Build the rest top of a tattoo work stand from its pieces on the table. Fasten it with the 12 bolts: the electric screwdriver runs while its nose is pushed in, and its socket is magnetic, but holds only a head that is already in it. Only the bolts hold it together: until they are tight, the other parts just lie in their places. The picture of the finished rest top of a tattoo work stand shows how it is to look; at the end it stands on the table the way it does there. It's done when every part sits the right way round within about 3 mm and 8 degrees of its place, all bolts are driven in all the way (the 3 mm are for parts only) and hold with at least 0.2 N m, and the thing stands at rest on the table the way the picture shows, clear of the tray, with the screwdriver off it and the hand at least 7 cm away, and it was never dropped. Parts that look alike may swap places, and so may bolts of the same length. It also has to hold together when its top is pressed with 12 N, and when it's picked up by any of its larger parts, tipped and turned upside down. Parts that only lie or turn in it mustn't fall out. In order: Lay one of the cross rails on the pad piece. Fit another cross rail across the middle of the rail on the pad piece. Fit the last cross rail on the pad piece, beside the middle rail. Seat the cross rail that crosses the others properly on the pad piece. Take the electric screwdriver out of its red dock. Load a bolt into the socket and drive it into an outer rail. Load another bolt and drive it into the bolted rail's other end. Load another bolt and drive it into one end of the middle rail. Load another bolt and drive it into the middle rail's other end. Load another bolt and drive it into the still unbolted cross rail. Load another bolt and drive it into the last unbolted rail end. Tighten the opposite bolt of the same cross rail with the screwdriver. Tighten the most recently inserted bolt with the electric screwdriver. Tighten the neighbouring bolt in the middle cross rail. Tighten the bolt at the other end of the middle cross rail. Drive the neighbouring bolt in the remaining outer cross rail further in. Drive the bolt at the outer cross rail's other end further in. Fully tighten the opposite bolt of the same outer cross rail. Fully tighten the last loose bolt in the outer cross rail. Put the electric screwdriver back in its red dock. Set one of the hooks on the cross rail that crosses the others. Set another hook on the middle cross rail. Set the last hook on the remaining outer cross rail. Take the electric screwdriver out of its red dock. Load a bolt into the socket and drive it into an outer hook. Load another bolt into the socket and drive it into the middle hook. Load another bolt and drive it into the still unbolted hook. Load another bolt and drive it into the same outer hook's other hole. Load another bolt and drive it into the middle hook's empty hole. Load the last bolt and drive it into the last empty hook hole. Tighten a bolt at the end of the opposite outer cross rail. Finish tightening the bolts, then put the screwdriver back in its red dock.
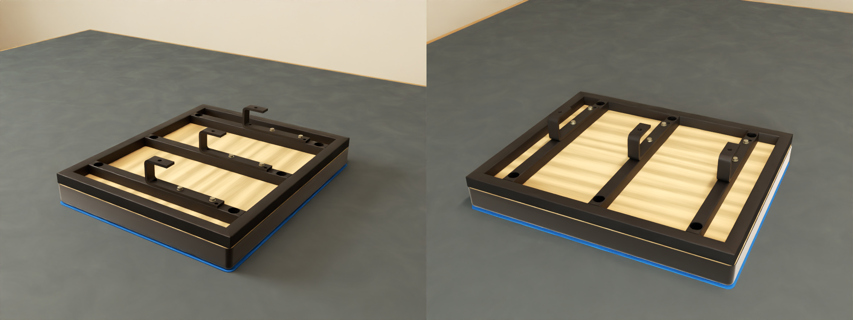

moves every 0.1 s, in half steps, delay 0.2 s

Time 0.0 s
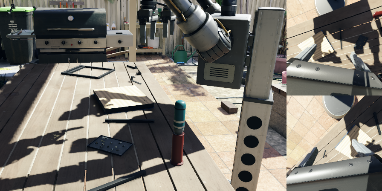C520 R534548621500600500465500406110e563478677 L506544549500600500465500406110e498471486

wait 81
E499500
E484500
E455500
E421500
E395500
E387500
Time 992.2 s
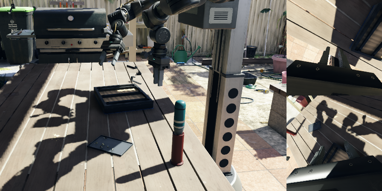C520 R457580583476572435414515548062e473525691 L518592544500600500454500589028e532498490

R525538617510544458500
R527540617510546460500
R525538615512546463500
R527538615512548463500
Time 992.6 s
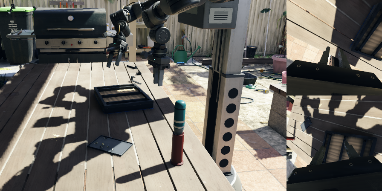C520 R461586603480581444435531569062e475528702 L518591544500600500454500589028e532498490

R525536615512548465500
R527538615514550467500
R527540617515550469500
R527540615515552471500e519494559
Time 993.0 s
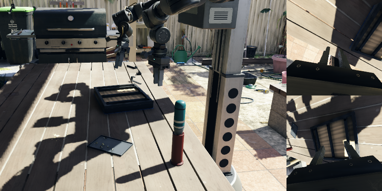C520 R466593625484589457469537587062e478529715 L518591544500600500454500589028e532498490

R527540617515552473500
R525538617515552477500
R525536617515554477500
R525534617517554479500
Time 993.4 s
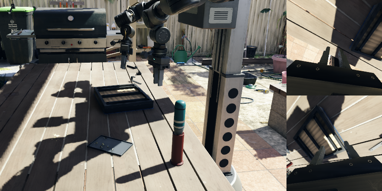C520 R472602651490595472513529595062e484528731 L518591544500600500454500589028e532498490

R525534615517554481500e520478553
R525534617519554483500
R525536615519556485500
R525534607519552487500
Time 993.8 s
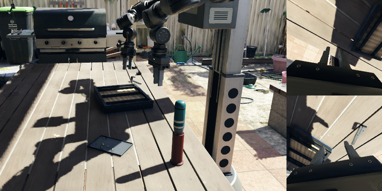C520 R477609674494599486551515585062e489526742 L518592544500600500454500589028e532498490

R524530595516546491500
R517522573512534495500e519492525
R512516549510522496500
R503506524506512498500
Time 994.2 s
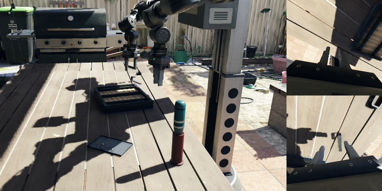C520 R481614692499600497574503567062e494525748 L518591544500600500454500589028e532498490

hold
R500500500
hold
hold
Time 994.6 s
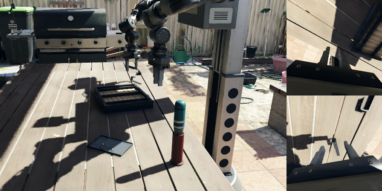C520 R482616696500600500579500562062e495524751 L518592544500600500454500589028e532498490

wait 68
R500502500500500500490
R500510498
R502524498
R504538496498498500500
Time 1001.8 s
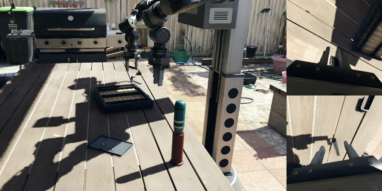C520 R482617696500600500579500562061e495525750 L518591544500600500454500589028e532498490

R506546496
R504546496
R502542498
R500536500500500500500
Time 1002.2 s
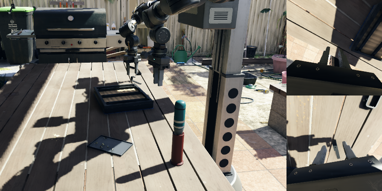C520 R483624695500600500578500562052e496528749 L518591544500600500454500589028e532498490

R502530500
R500520500
R500512500
hold
